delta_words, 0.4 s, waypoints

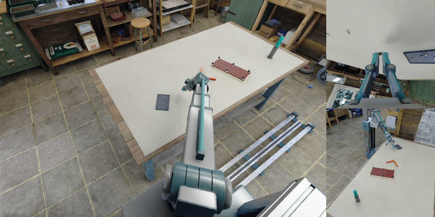R 153 827 817, -32 81 49, -59 24 -77, 6. Base. Camera 902, 0 79 61, 100 0 0

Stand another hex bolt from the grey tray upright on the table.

R right 87 down 7 away 61 tipnear 16 ccw 21 tipright 21 close 6 B500500500
